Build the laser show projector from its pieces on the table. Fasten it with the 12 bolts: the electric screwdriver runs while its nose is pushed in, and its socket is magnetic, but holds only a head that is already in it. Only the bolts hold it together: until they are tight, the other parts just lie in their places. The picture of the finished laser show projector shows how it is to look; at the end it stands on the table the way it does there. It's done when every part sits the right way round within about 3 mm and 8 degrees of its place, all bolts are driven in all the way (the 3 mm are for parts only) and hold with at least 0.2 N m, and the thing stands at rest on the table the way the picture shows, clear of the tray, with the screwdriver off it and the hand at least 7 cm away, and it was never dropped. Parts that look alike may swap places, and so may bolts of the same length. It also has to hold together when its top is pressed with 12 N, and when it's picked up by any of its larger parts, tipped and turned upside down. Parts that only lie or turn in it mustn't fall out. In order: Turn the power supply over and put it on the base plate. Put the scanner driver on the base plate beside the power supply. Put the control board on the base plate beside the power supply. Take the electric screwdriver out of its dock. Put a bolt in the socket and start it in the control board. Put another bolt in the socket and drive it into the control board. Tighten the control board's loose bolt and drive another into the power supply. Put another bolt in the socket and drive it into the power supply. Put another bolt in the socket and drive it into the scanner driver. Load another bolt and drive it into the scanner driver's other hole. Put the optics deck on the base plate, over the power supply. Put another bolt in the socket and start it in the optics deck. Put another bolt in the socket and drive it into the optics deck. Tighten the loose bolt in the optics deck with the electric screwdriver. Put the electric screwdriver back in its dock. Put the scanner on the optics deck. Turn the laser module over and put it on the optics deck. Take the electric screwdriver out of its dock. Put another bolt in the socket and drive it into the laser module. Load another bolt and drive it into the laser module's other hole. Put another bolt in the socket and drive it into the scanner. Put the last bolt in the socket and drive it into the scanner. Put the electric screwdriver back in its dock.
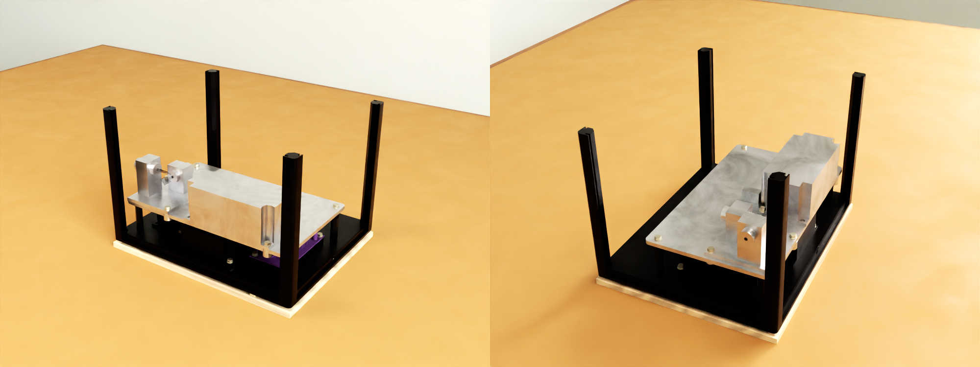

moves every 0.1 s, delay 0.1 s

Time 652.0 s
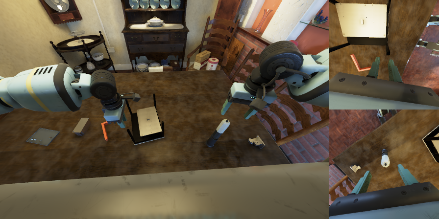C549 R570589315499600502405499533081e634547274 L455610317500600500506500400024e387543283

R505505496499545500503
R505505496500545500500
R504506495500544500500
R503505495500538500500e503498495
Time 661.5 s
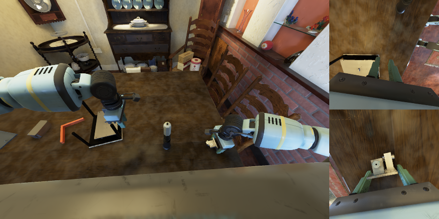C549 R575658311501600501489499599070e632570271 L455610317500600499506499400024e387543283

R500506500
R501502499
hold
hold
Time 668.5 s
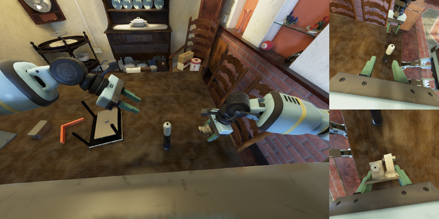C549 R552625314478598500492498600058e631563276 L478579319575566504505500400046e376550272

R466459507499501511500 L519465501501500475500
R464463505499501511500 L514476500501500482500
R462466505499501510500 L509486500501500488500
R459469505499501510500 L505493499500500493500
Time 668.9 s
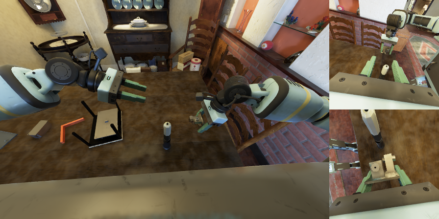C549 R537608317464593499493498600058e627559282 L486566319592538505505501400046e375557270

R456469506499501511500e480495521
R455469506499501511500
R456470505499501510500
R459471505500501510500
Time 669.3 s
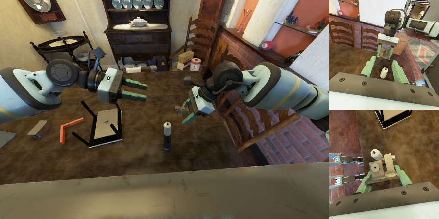C549 R518594319450587498495500600058e618558291 L487564319594534505506500400046e375559269

R463474505500500509500
R469478505499500507500
R475483504499501506500
R482489502500501505500
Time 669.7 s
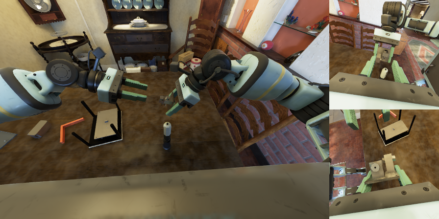C549 R503584321440580497495500600058e608557298 L487564319594534505506500400046e375559269

R489493501500500503500
R494496500 L500500500
hold
hold
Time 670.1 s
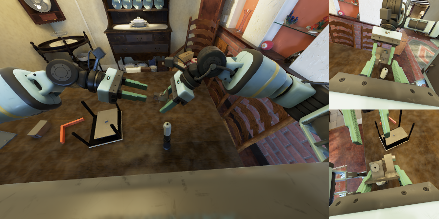C549 R498581321437578497496500600058e604557300 L487564319594534505506500400046e375559269

R501500500
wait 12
L501500500500500500490
L504501500
L507503500500500500488
L513504500
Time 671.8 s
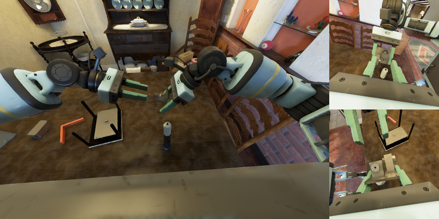C549 R498581321437578497496500600058e604557300 L487565319594534505506500400036e375559270

L517505499
L519506500
L519507501
L516506501
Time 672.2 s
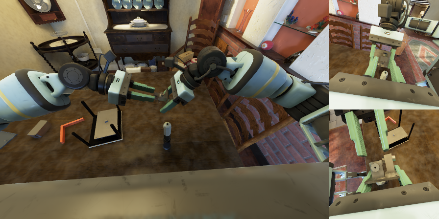C549 R498581321437578497496500600058e604557300 L494567319594534505505500400034e379560274

L512505500
L507504500
L505503500
hold
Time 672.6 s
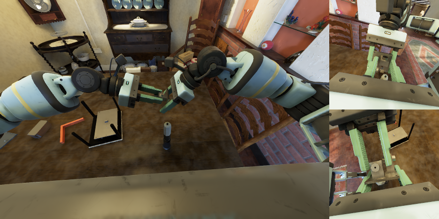C549 R498581321437578497496500600058e604557300 L500569319594534505505500400034e382560277

hold
L500500500500500500466
hold
hold
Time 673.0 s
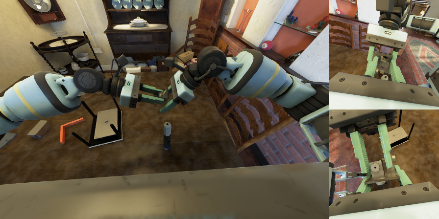C549 R498581321437578497496500600058e604557300 L500570319594534505506500400029e383560277

hold
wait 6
R500500500500500500514
R500500500500500500513
hold
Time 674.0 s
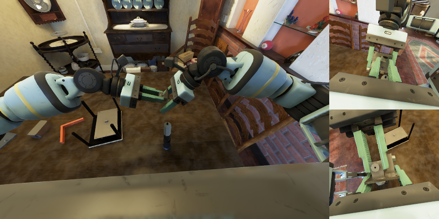C549 R498581321437578497496500600063e604557300 L500570319594534505505500400021e383560277

hold
R501499500
R503496501
R507490502
R513484504
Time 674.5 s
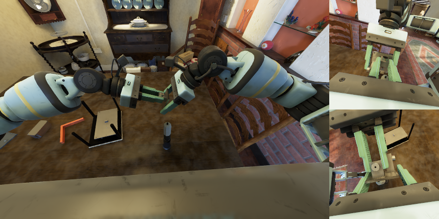C549 R499581321437578497496500600071e605557300 L500570319594534505505500400021e383560277

R518480504
R519477503
R518475502
R518477501e512487493
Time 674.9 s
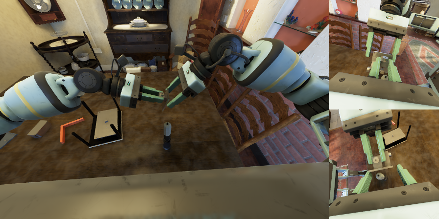C549 R506572323437578497496500600071e609553298 L500570319594534505505500400021e383560277

R516483501
R511488501
R506493501
R502496500
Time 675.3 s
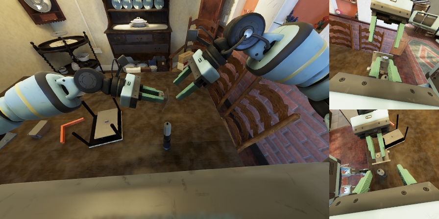C549 R512565323437578497496500600071e613549296 L500570319594534505505500400021e383561278

hold
hold
hold
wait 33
R503501500 L498501500502501501500
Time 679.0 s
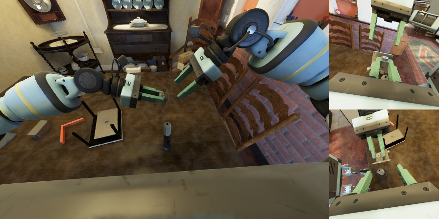C549 R513564323437578497496500600071e613548296 L500570319594534505505500400021e383560278

R506503499500500498500 L495503500505502502500
R512506498500500496500 L490506500510504505500
R517508497501500494500 L485509499516507508500
R524512497501500492500 L478513499522511511500e491494492
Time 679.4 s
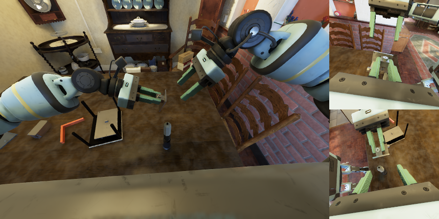C549 R517566323440580497496500600071e615548295 L497572319592539505500512401021e382560276

R531516498501500489500 L471517498526514514500
R538518498500500487500 L465520500530518517500
R544519498500500485500 L461523501533523519500
R547520496501500484500 L459523503533527520500
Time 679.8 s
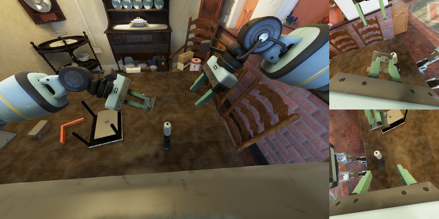C549 R531573322455589498496500600071e620548290 L483580319582557504471547417021e377559272

R549521494501500484500 L458523504532529520500
R549521494501500484500 L457521504530531520500e493493492
R547520494501500483500 L456520503528534520500
R541518495501500485500 L455519505525536520500
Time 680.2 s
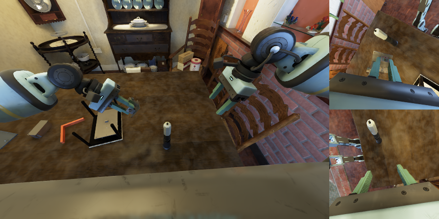C549 R552582320477597500496499600071e628548283 L465590321563577503428561467021e374557268

R536517496500500487500 L453521506523537520500
R530514497500500489500e508498490 L453520508520538519500
R525510497501500491500 L454518509518540519500e498494498
R518507498501500493500 L456517511515541519500
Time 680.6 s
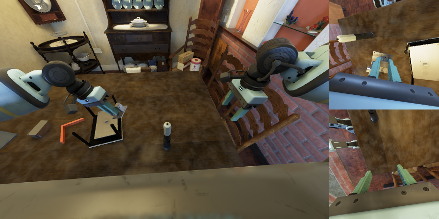C549 R567588318495600501495499600071e633547277 L444599324540592501413538531021e371556265

R512505498500500496500 L458517512512542519500
R506504499500500498500 L463520511508540517500
R502501500500500499500 L467520510506536515500
L472523508504530513500
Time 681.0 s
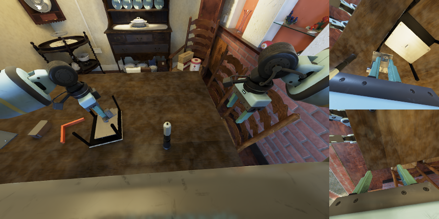C549 R572591318501600502495498600071e634547274 L427607329515599500442509581021e372555266

L478527508502524510500e503503504
L486532506501517507500
L492535503501511505500
L497536502
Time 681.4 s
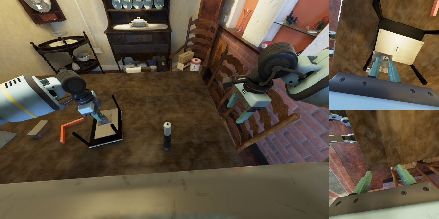C549 R572590318501600501495499600071e634547274 L418619332502600500471501596021e374557268

L499536501500501500500
L500531500
L501525500500500500500
L500518500
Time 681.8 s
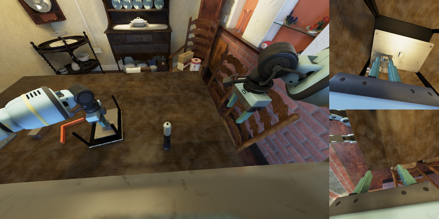C549 R572590318501600501495499600071e634547274 L418634332501600500473500596021e375563268

L499511500
L499505500
hold
L500500500
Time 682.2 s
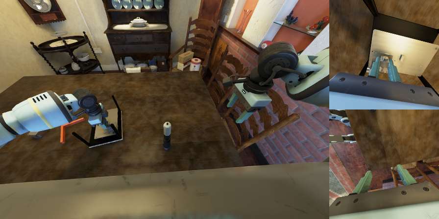C549 R572590318501600501495499600071e634547274 L418638333501600500473500596021e376566269

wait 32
L501500499
L502501498
L503502497
L503503497
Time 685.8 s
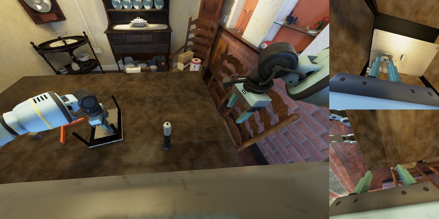C549 R572590318501600501495499600071e634547274 L418639332500600500473500596021e376566269

L503504497
L503506497e500499501
L502506497
L501504499
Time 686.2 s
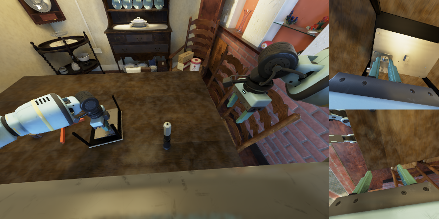C549 R572590318501600501495499600071e634547274 L420641331500600500473500596021e376566269

L500503500
L500502500
L500501500
hold
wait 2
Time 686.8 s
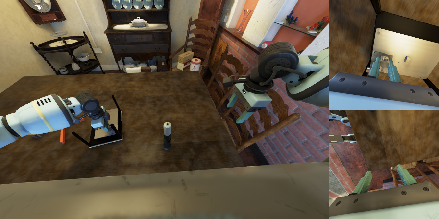C549 R572590318501600501495499600071e634547274 L419642330500600500473500596021e376566269

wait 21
L500501500500500500514
L500501500500500500510
hold
L500500500
hold
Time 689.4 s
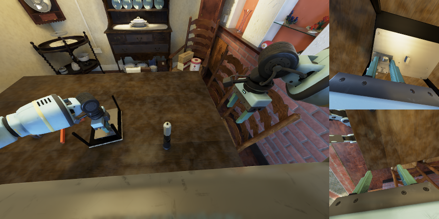C549 R572590318501600501495499600071e634547274 L419642330500600500473500596031e376566269

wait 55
L500498500
L500495499
L500490500
L500485501
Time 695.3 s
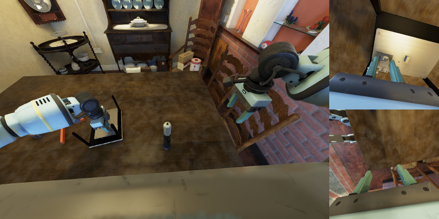C549 R572590318501600501495499600071e634547274 L420641330500600500473500596031e376566268

L499481501
L499477500500500500507
L500476500501502500500
L500478500502505500513
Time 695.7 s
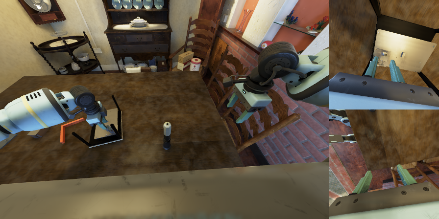C549 R572590318501600501495499600071e634547274 L419631331500600501473499596038e375563268

L497482501504513500500
L493486503508521501508
L490491504512529503500
L488495503515537505508e485492479
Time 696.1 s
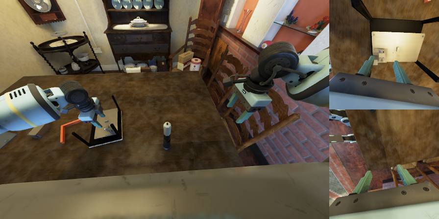C549 R572590318501600501495499600071e634547274 L417624331500600510497490599054e372560265

L487498504516541507500
L487498505517543510508
L487499505518543514500
L487498505518542517506
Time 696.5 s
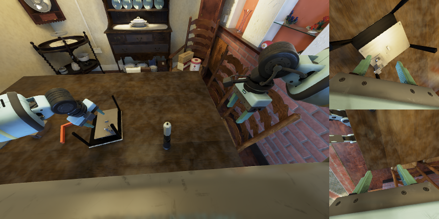C549 R572590317501600501495499600071e634547274 L412623333501594534557472577070e366557255

L487498505518540519500
L487499505518538521500
L489499504516533521500
L491499503513527519500
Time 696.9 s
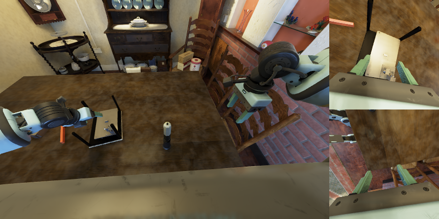C549 R572590317501600501495499600071e634547274 L407623335502582557596482523076e361556245

L493499502510519514500
L496499501507512509500
L498499500503506505500
L499500500
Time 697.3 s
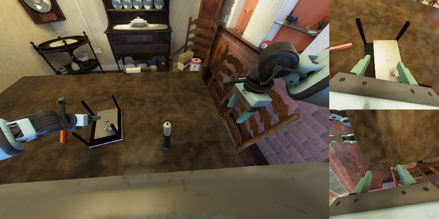C549 R572590317501600501495499600071e634547274 L404622335503575567600499496076e360556239

hold
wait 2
B500501500
B500503500
B500507500
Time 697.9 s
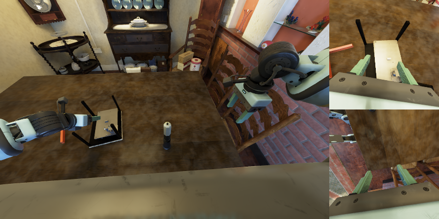C549 R572590317501600501495499600071e634547274 L404622335503575567600500496076e360556239

B500511500
B500514500
B500517500
B500520500
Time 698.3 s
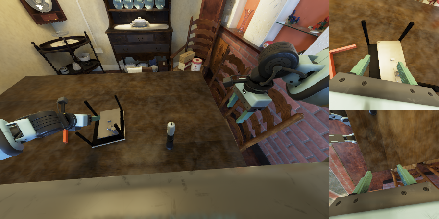C549 R572590317501600501495499600071e635547274 L404622335503575567600500496076e360556239

B500523499
B500526499
B501528500
B501531500
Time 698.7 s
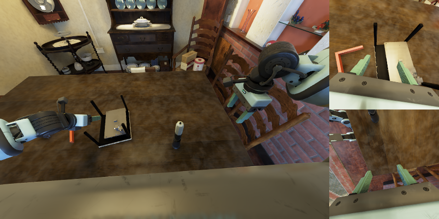C549 R572590318501600501495499600071e636547274 L404622335503575567600500496076e361556239

B500533500
B500534499
B500535499
B500537500
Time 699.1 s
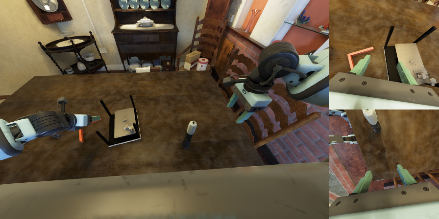C549 R572590318501600501495499600071e636547275 L404622335503575567600500496076e362556239

B500538500
B501539499
B501539499
B500539500
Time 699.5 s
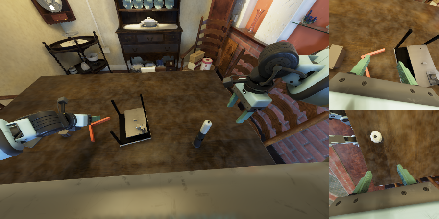C549 R572590318501600501495499600071e636547275 L404622335503575567600500496076e362556239

B500539500
B500538499
B500536499
B500536500
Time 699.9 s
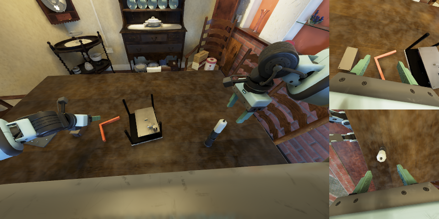C549 R572590317501600501495499600071e637547275 L404622335503575567600500496076e362556239

B501535500
B501532500
B500530499
B500528499
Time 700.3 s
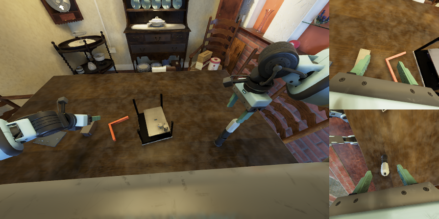C549 R572590317501600501495499600071e636547274 L404622335503575567600500496076e362556239

B500526500
B500523500
B500520500
B500517500
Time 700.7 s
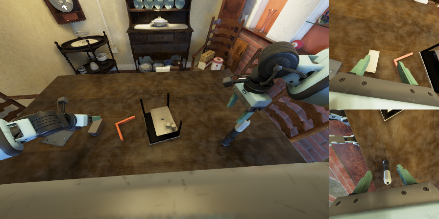C549 R572590317501600501495499600071e636547274 L404622335503575567600500496076e361556239

B500514500
B500510500
B500507500
hold
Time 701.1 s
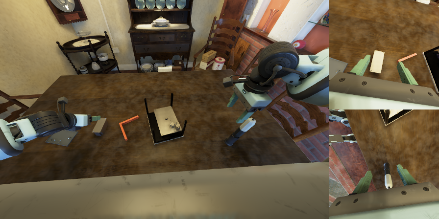C549 R572590317501600501495499600071e635547274 L404622335503575567600500496076e360556239

hold
hold
hold
hold
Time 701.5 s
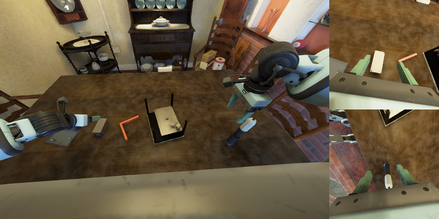C549 R572590317501600501495499600071e634547274 L404622335503575567600500496076e359556239

hold
hold
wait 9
L500501500
L498504500
